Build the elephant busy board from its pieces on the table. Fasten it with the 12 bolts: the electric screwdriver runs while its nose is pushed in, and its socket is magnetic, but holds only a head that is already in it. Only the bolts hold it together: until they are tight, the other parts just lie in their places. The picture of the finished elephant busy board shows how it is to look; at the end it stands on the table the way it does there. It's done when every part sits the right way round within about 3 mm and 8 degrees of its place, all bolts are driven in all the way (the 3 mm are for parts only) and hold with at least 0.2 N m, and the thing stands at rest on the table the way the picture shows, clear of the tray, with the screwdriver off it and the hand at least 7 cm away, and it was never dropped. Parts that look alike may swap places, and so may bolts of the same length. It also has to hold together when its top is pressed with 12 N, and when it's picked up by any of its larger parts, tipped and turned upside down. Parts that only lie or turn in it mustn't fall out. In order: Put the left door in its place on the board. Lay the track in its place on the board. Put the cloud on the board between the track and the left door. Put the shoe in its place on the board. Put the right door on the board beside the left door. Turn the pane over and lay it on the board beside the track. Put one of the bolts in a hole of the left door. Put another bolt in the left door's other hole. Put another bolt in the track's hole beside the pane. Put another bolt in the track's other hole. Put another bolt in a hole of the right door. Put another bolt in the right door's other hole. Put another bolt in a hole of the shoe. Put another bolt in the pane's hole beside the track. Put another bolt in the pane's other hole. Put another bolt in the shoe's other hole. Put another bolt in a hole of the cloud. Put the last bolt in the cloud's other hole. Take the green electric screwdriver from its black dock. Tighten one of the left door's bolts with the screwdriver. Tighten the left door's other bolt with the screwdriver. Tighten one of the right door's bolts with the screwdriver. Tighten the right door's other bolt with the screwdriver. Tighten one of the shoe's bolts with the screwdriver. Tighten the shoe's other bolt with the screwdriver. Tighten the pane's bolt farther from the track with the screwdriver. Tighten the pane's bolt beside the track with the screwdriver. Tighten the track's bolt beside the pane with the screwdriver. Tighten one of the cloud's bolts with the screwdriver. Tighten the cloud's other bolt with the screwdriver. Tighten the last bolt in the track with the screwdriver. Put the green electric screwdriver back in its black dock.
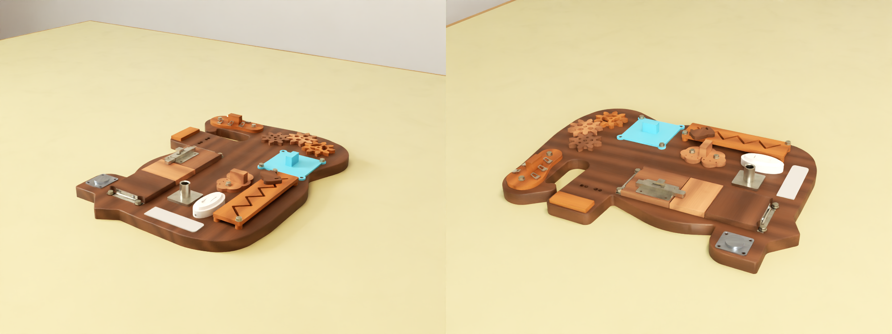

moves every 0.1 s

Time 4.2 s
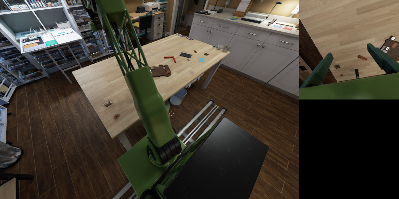C552 R400596486502600500577499564104e455510387

hold
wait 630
B500505507
B500516522
B500530539
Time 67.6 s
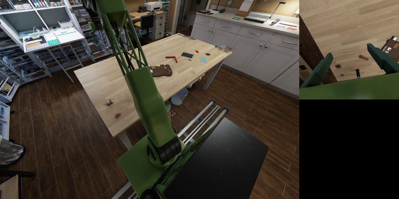C552 R400596486501600500577499564104e453510385

B501542554
B503549563
B505551567
B507549565
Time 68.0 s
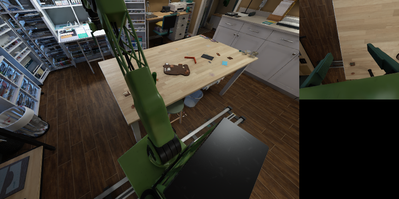C552 R400596486502600500577499564104e456510387

B509543559
B509534547
B506522530
B503509513
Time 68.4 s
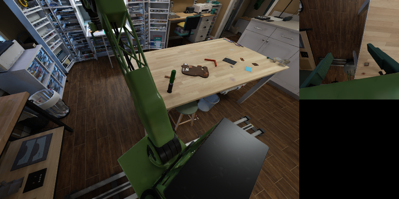C552 R400596486502600500577498564104e456510387

hold
hold
hold
hold
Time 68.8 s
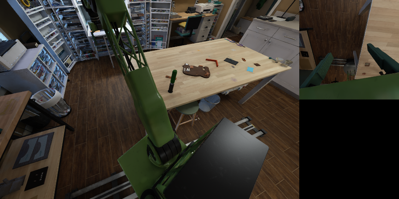C552 R400596486502600500577499564104e456510387

hold
hold
hold
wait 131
R503503497500497500500
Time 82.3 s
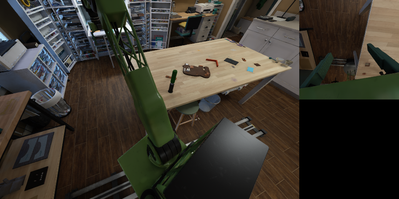C552 R400596485502600500577499564104e456510387

R509511490500490500500
R517518483500483500500
R524526477500477500500
R528530474500473500471
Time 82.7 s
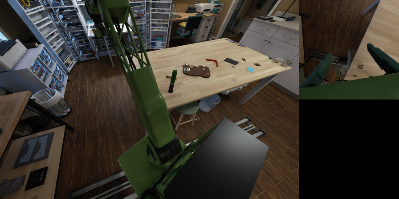C552 R407605478502600501556499583104e459505382

R529531472500472500500
R529531471500472500500
R528532471500471500500
R528532472500471500500
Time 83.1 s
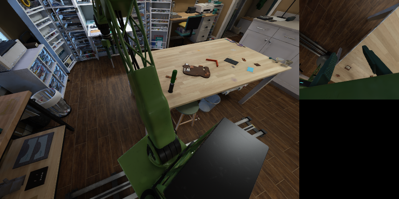C552 R419619466501600502516498599075e466498376

R528532473499472499500
R528531473499472499500
R528531472500472500500
R529531471500472500500
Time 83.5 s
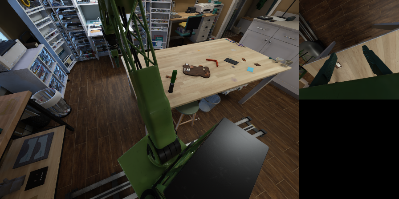C552 R430632454501600502475498597075e470495374

R528531471500472500500
R528531472500471500500
R529530472500471500500
R529530473499472499500
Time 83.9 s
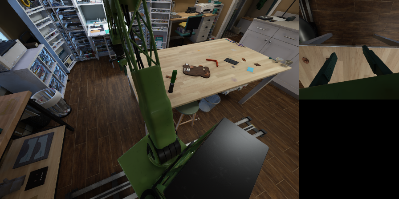C552 R442646442500600502437498577075e474493373

R527529474499474499500
R524525478500478500500
R518519484500483500500
R511512490500489500500
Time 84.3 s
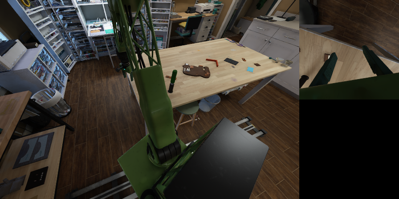C552 R450656433500600502417499555075e476494375

R505505495500495500500
R502501498
hold
hold
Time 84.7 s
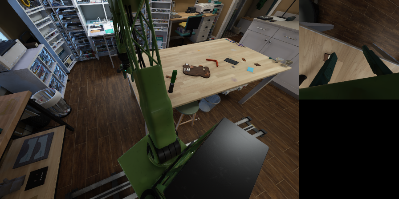C552 R451656432500600502415499553075e476494375

B500501499
B502506492
B505514480
B509525465
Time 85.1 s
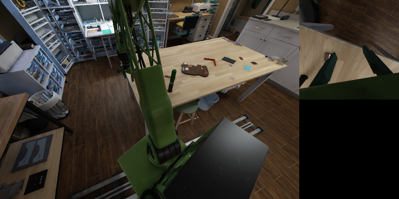C552 R451656432500600502415499553075e476494375

B512535453
B513543442
B513550434
B512555427
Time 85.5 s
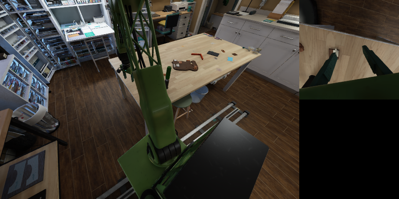C552 R451656432499600502415499553075e476494376

B509559424
B506560424
B503558426
B499553431
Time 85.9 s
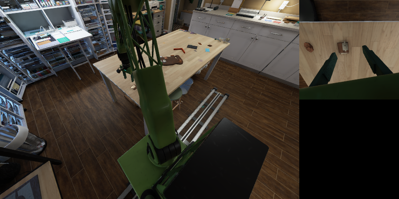C552 R451656432499600501415499553075e476494376

B496547438
B495539448
B495530460
B496520473
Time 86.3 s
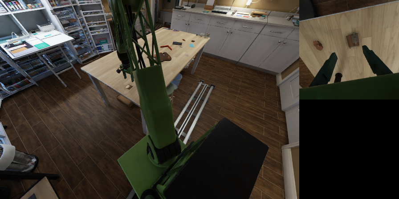C552 R451656432499600502415499553075e476494376

B498510487
hold
hold
hold
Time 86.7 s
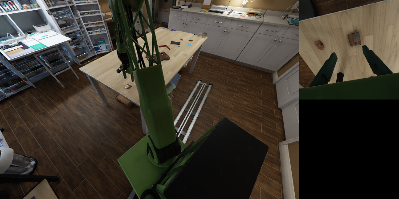C552 R451656432500600502415499553075e476494375

hold
hold
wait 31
R499503500
R495514501
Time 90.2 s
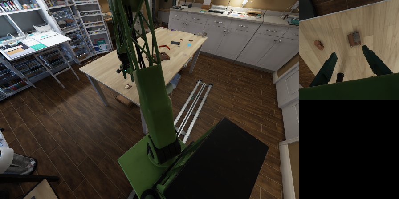C552 R451657432500600502415499553075e476495376

R491526503
R488536504
R487537504
R489531503
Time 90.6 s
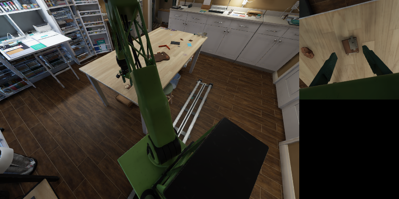C552 R446672434500600501415499553075e469503385

R493521501
R497509500
R499503500
hold
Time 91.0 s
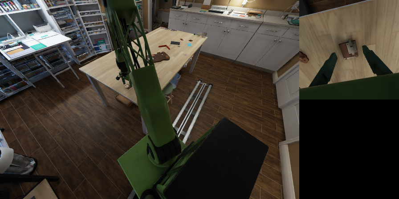C552 R444676434500600502415499553075e466507389

hold
hold
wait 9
R500501500500500500482
R501507500500500499500
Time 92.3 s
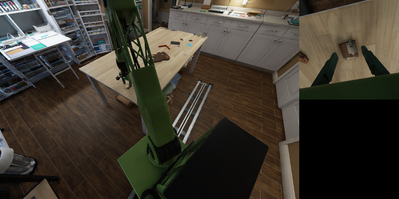C552 R444676434500600502415499553062e466507389

R501512501
R500513501
R500509500
R500504500
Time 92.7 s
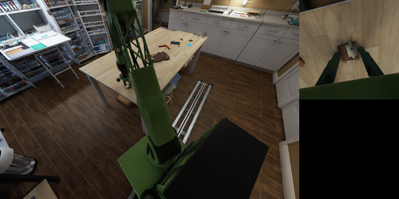C552 R445681434500600502415500553057e465511392

hold
R501500500500500500489
hold
R500500500
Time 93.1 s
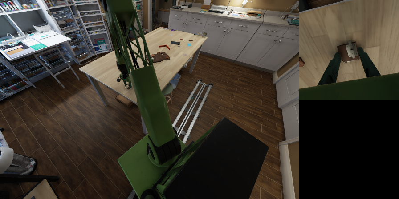C552 R445681434500600502415500553050e465511392

hold
R500500500500500500495
hold
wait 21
R500497500
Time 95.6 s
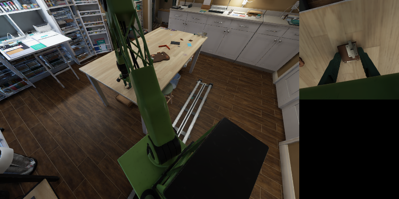C552 R445681434500600502415500553050e465511392

R500485500
R499473503
R495471513500503500500
R491479526500505500500
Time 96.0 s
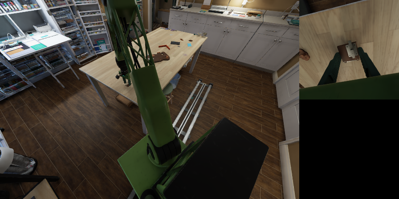C552 R444672437500600502416499555050e467506388

R487488538500507500500
R485494545500509500500
R484497549500510500500
R484497549500509500500
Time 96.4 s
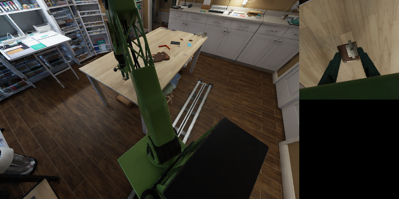C552 R438668455501600501424500564050e466510393

R483497549501509500500
R482497548501510500500
R483497549501510500500
R485497550500509500500
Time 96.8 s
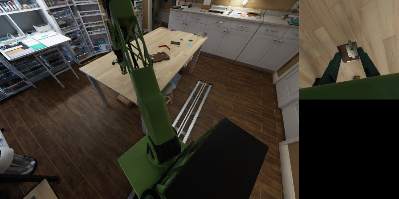C552 R431666476502600501434500575050e464520402

R484497550500509500500
R484496548501509501500
R484497545501509501500
R486497540500508500500
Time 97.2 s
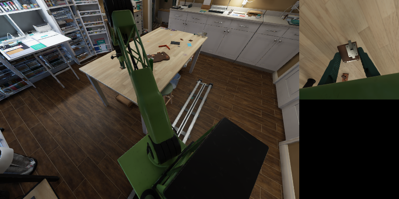C552 R425665496501600501444500583050e461531411

R489498531500506500500
R493499521501504500500
R497499510
R498501503
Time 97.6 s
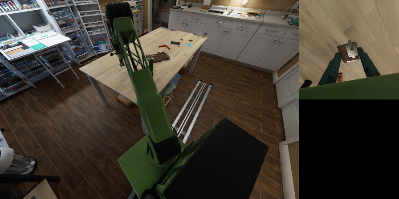C552 R422664506502600501450500586050e460538416

hold
hold
hold
B501495498
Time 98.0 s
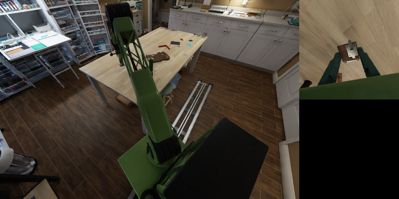C552 R422664506502600501449500586050e460538416

B504486495
B507474491
B509463486
B512454483
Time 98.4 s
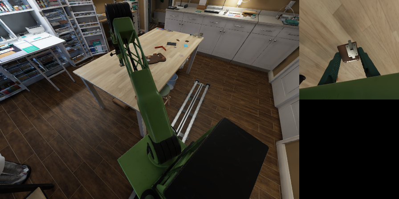C552 R422664506502600501449500586050e460538416

B516447480
B518442478
B519438477
B521436476
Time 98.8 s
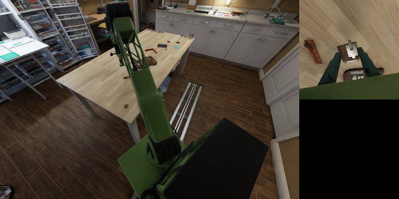C552 R422664506501600501449500586050e457538412

R500500500 B522437476
B522440477
B522445479
B521451481
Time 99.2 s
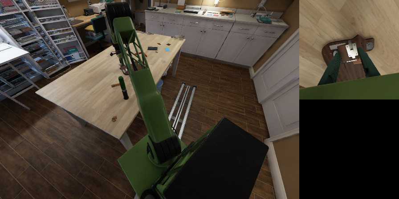C552 R422664506501600501449500586050e460538416

B518459484
B514468487
B510478491
B506488495
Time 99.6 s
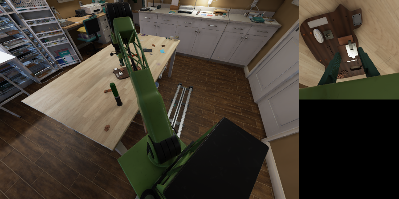C552 R422664506501600501449500586050e459538415

hold
hold
hold
hold
hold
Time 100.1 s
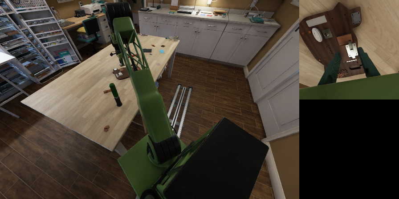C552 R422664506502600501449500586050e460538416

hold
hold
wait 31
R503505500
R509515501500501500500
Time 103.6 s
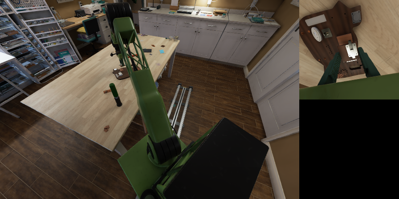C552 R423666506502600501450500586050e460539416

R513523501
R513523501501501500500
R509518501
R504511501
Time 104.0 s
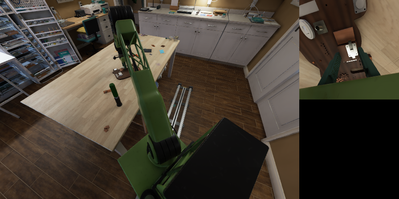C552 R427675507502600502451499587050e462542419

R501507500
R500504499
hold
R500501500
